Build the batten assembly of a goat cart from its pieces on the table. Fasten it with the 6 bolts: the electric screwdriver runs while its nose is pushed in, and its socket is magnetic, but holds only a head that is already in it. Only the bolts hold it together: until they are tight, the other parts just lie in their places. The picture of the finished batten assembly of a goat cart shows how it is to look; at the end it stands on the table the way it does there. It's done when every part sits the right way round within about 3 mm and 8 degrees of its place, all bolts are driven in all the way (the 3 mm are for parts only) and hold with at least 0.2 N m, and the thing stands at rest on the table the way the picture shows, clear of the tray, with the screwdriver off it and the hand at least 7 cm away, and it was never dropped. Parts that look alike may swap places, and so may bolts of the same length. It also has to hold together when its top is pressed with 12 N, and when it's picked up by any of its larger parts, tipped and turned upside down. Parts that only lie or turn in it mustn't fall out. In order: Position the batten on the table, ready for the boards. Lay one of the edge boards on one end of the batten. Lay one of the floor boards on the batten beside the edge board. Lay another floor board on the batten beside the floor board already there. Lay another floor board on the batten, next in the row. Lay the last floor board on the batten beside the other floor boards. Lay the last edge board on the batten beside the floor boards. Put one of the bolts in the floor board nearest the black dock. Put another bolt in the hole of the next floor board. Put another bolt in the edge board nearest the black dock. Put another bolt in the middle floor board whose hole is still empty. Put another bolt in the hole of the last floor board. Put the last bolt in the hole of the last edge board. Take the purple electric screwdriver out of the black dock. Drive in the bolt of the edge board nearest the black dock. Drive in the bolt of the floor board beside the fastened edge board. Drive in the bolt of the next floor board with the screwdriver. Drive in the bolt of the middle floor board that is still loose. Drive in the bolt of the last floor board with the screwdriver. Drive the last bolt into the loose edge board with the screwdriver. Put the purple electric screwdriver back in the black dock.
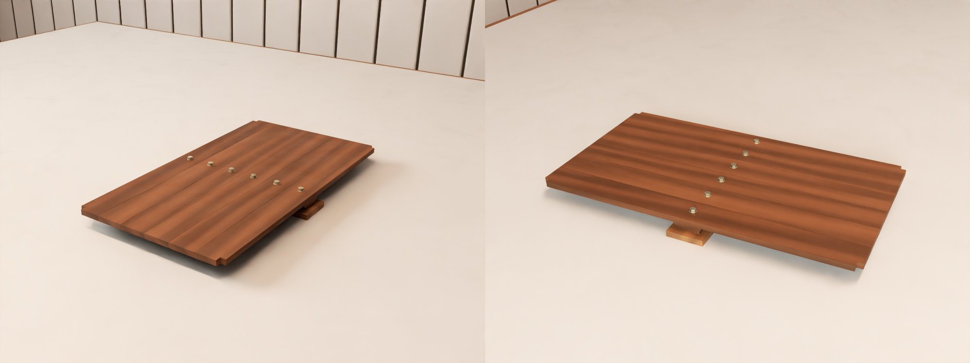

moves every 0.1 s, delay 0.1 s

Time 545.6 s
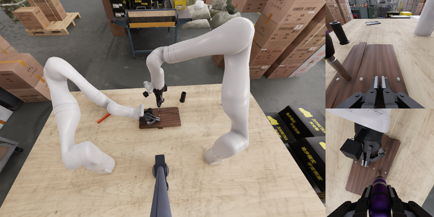C556 R493661376500600501460499592033e554543345 L490694358583555506507500400006e371593371

hold
R500505499
hold
hold
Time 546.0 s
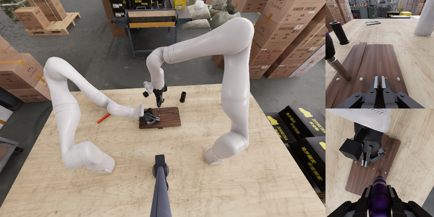C556 R493662376501600501460499592033e554543345 L490694358583555506507500400006e371593371

R500505500
hold
R500506500
hold
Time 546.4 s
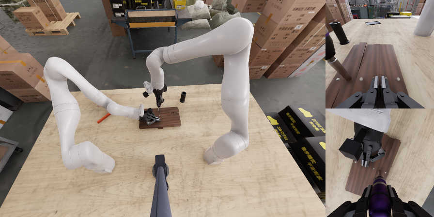C556 R493662376501600501460499592033e554543345 L490694358583555506507500400006e371593371

hold
hold
hold
hold
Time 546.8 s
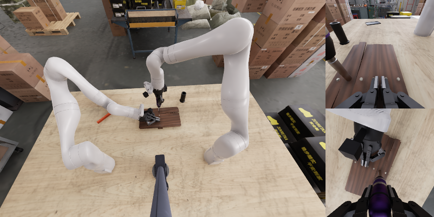C556 R493662376501600501460499592033e554543345 L490694358583555506507500400006e371593371

hold
hold
R500505499
hold
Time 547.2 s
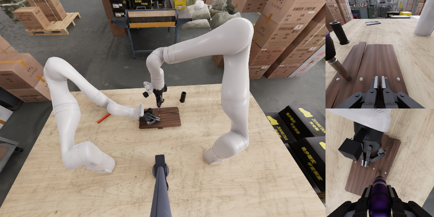C556 R493662376501600501460499592033e554543345 L490694358583555506507500400006e371593371

hold
R500505500
hold
R500506500
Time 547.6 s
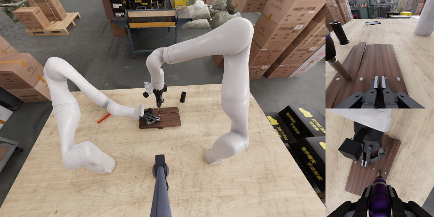C556 R493662376501600501460499592033e553543345 L490694358583555506507500400006e371593371

hold
hold
hold
hold
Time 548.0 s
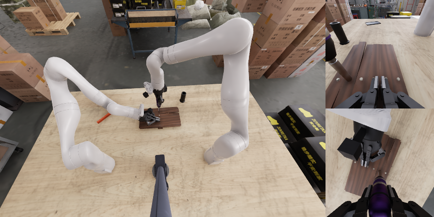C556 R493662376501600501460499592033e553543345 L490694358583555506507500400006e371593371

hold
hold
hold
R500505499
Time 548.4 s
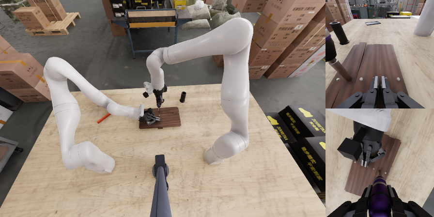C556 R493662376501600501460499592033e553543345 L490694358583555506507500400006e371593371

hold
hold
R500505500
hold
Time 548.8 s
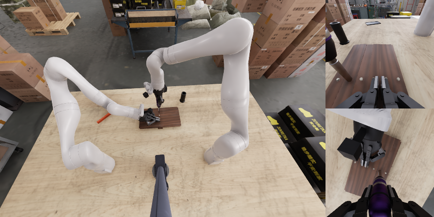C556 R493662376501600501460499592033e553543345 L490694358583555506507500400006e371593371

hold
hold
hold
hold
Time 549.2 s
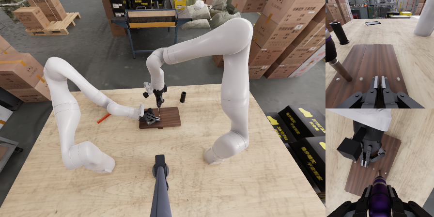C556 R493663376501600501460499592033e553543345 L490694358583555506507500400006e371593371

hold
hold
hold
R500504499500501500500
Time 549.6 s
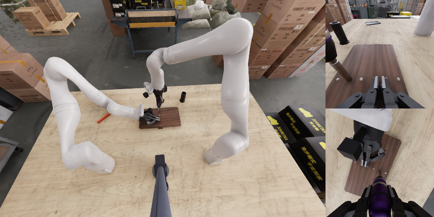C556 R493663376501600501460499592033e553543345 L490694358583555506507500400006e371593371

hold
hold
R500503500
R500499500
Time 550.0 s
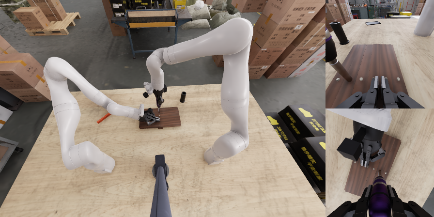C556 R493662376501600501460499592033e553543345 L490694358583555506507500400006e371593371

R500496500
R500494500
R500492499
R499489499
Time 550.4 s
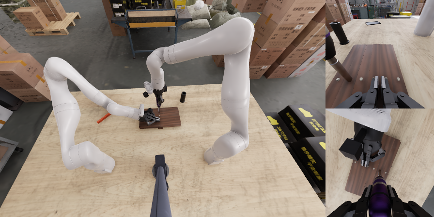C556 R493661376500600501460499592033e554543345 L490694358583555506507500400006e371593371

R497492496500500497500
R493496492501500495500
R491498489501500493500
R492499490501500494500
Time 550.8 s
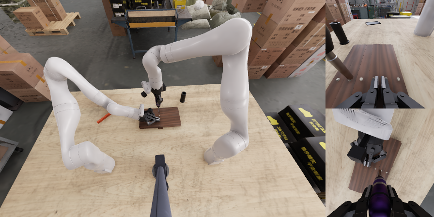C556 R491659373507600502461501592033e549543343 L490694358583555506507500400006e371593371

R494499493501500496500
hold
R500499500
hold
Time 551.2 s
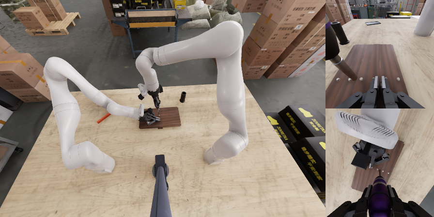C556 R490658371510599503460501592033e546544343 L490694358583555506507500400006e371593371

hold
Re498499496
hold
hold
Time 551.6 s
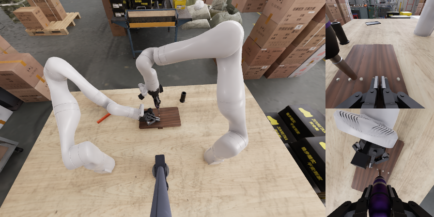C556 R490658371510599503461501592033e546544342 L490694358583555506507500400006e371593371

hold
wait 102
R500499498
R500500496499500500500
R500501494
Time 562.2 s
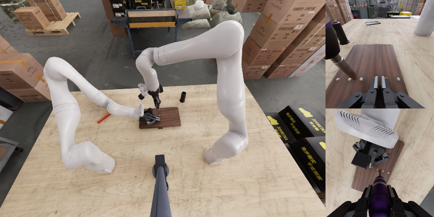C556 R490658371510599503461502592033e546544342 L490694358583555506507500400006e371593371

R500501494
R500501494
R500500497
hold
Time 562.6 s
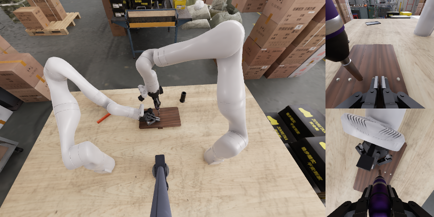C556 R490659368510599502460502592033e546543341 L490694358583555506507500400006e371593371

R500501500
R500501500
R500501500
R500501500
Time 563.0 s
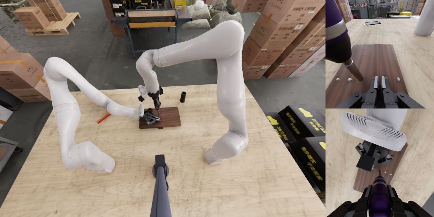C556 R490660368510599502461502592033e546543341 L490694358583555506507500400006e371593371

R501501500500500501500
R504502501499500503500
R508502501499500505500
R510503501499500506500
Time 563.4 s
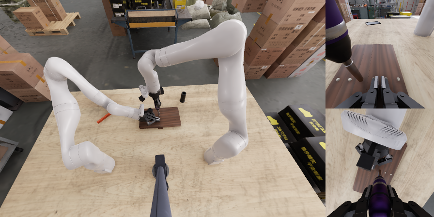C556 R491660368507600502461501592033e547543341 L490694358583555506507500400006e371593371

R509504500499500506500
R506505500
R503504500500500501500
hold
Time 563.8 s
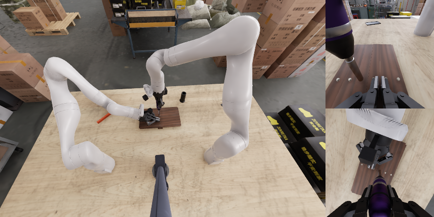C556 R493661369500600501461499592033e554540340 L490694358583555506507500400006e371593371

hold
hold
hold
hold
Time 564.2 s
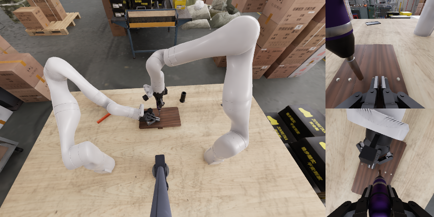C556 R494661369501600501460499592033e554540340 L490694358583555506507500400006e371593371

hold
hold
hold
hold
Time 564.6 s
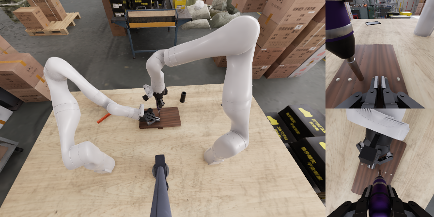C556 R494661369501600501460499592033e554540340 L490694358583555506507500400006e371593371

hold
hold
hold
hold
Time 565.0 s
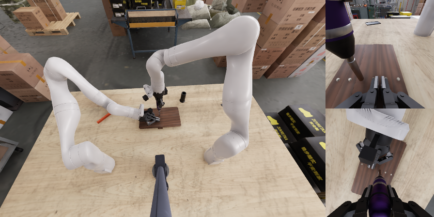C556 R494661369501600501460499592033e554540340 L490694358583555506507500400006e371593371

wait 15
R500504500
R500506500
R500506500
hold
R500505499
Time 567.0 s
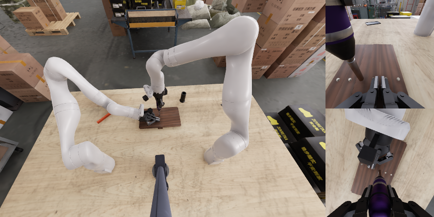C556 R494661369501600501460499592033e553541340 L490694358583555506507500400006e371593371

hold
hold
hold
hold
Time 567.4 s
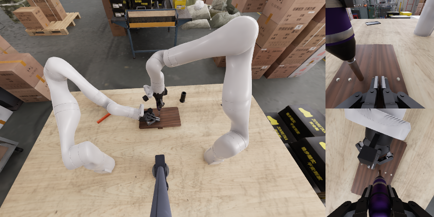C556 R494662369501600501460499592033e553541340 L490694358583555506507500400006e371593371

R501505500
hold
hold
hold
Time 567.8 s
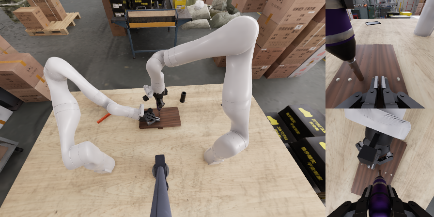C556 R494662369501600501460499592033e553541340 L490694358583555506507500400006e371593371

hold
hold
hold
R500505500
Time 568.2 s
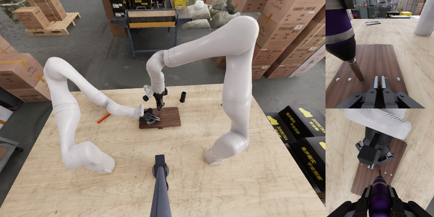C556 R494662369501600501460499592033e553541340 L490694358583555506507500400006e371593371

hold
hold
hold
hold
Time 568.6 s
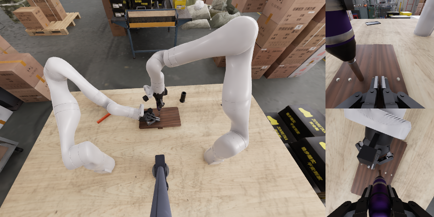C556 R494662369501600501460499592033e553541341 L490694358583555506507500400006e371593371

hold
hold
R500505499
hold
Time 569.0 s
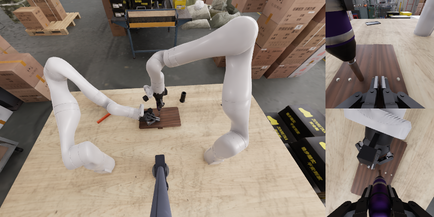C556 R494662369501600501460499592033e553541341 L490694358583555506507500400006e371593371

hold
hold
hold
R500505500
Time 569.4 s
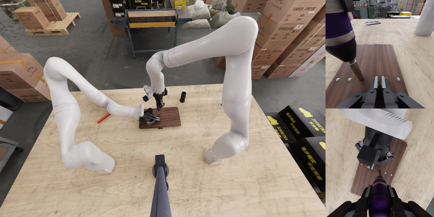C556 R494662369501600501460499592033e553541340 L490694358583555506507500400006e371593371

hold
hold
hold
hold
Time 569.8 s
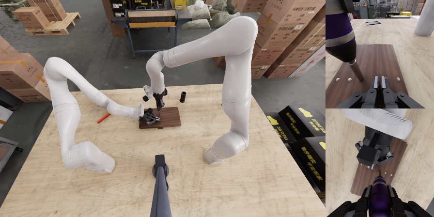C556 R494662369501600501460499592033e553541341 L490694358583555506507500400006e371593371

hold
hold
hold
hold
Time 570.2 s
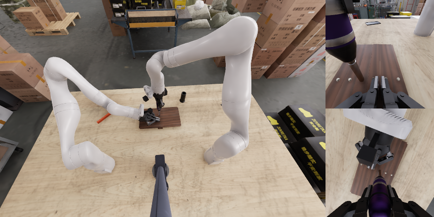C556 R494663369501600501460499592033e553541341 L490694358583555506507500400006e371593371

hold
hold
hold
hold
